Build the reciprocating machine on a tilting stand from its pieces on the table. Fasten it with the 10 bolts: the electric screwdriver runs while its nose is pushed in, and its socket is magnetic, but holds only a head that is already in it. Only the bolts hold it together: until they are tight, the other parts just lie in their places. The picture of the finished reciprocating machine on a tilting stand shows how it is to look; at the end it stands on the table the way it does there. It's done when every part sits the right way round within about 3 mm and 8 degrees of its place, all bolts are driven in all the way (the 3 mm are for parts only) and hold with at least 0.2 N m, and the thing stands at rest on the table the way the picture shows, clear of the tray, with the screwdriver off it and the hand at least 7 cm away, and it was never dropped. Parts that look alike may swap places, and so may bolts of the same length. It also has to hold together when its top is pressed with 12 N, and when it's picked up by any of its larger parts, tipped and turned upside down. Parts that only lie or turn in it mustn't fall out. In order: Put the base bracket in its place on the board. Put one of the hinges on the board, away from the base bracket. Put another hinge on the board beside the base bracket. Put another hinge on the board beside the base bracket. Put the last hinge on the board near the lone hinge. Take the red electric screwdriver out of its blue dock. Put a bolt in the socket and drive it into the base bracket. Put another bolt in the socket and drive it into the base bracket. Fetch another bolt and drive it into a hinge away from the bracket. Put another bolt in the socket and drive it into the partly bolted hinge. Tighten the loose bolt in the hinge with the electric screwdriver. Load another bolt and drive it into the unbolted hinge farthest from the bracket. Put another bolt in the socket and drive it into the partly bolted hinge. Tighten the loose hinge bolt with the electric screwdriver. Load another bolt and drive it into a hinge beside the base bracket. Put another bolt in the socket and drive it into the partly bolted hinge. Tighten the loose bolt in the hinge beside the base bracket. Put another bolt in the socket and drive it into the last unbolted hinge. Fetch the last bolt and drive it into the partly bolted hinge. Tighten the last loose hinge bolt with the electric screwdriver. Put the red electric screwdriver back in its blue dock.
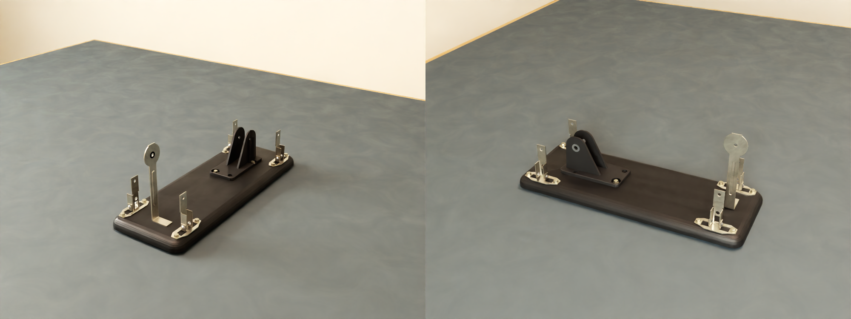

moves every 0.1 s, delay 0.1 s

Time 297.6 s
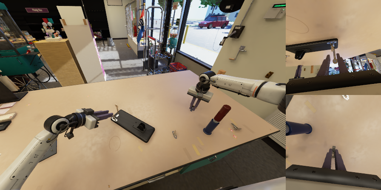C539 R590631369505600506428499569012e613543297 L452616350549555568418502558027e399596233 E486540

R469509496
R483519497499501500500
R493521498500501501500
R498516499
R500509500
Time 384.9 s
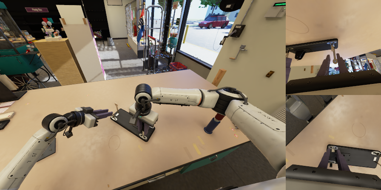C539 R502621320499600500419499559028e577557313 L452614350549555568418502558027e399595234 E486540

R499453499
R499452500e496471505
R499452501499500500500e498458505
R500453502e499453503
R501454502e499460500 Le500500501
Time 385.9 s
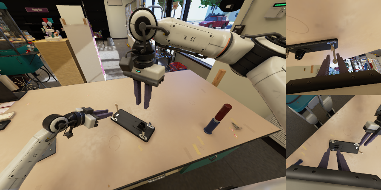C539 R502569321499600499419499559028e575519314 L452614350549555568418502558027e399595233 E486540

R479470499500501509500
R474483499500500511500
R474494499500500511500
R479499500500500510500
R486499500500500507500
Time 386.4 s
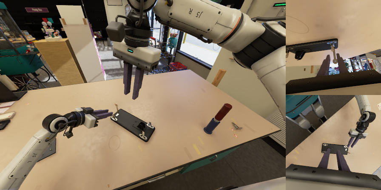C539 R491557320483599499420487559028e572512313 L452614350549555568418502558027e399595234 E486540

hold
hold
hold
R500500500
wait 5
R500500501500500501500
R500500504499499502500
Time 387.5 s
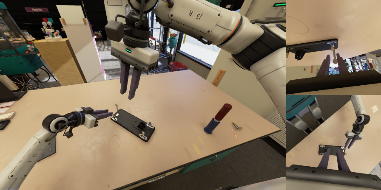C539 R487557320477597499421482559028e573513313 L452614350549555568418502558027e399595233 E486540

R500501509499497503500
R501501514500495505500e507513503
R503502518500495507500e510520503
R505504522500494508500e511524503
R508506528501494508500e513527502
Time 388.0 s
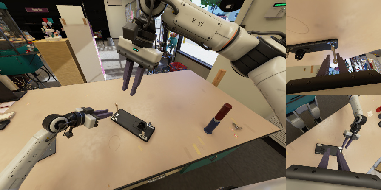C539 R488558327468595496419475553028e576519314 L452614350549555568418502558027e399595234 E486540

R513509532502494509500e515529501
R520513537503494509500e518533499
R527517541504495509500e520534496
R534524543504496508500e522536493 Le500501501
R543530544505496506500e522537490
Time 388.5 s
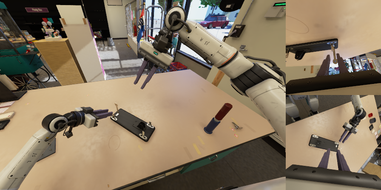C539 R498564347453588496419459542028e585535314 L452613350549555568418502558027e399594234 E486540

R553536542507497505500e525534486
R563544539508498502500e527535482
R572547535508498500500e527531479
R580551527507498497500e527528476
R587553518507498494500e527524473
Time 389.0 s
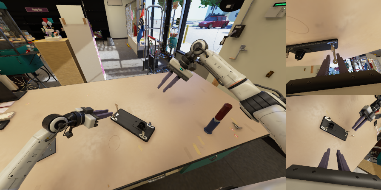C539 R533588369448586504419450532028e599555305 L452614350549555568418502558027e399595233 E486540

R593553509507498492500e527520471
R596551500506497489500e526516471
R597547491504496488500e524511472
R596541483503495487500e523507472
R593533476502494486500e521502473
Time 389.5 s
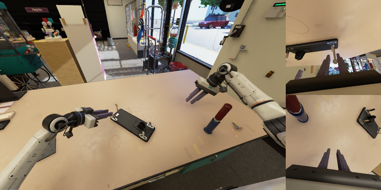C539 R586616370463593510410462522028e613566290 L452614350549555568418502558027e399595233 E486540

R588526472500493486500e519499476
R582520470499493486500e517497479
R574514469498493487500e514496480
R565507470497493488500e512494483
R555504472497493489500e510493486
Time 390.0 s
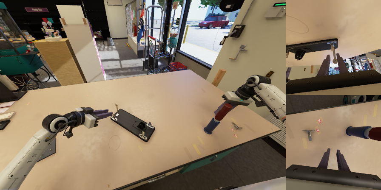C539 R632628354486599506402485510028e624566276 L452614350549555568418502558027e399595233 E486540

R546501475497494491500
R537499480497495493500e507494491
R527499484497496495500
R518499489498497496500e502499496
R510498494
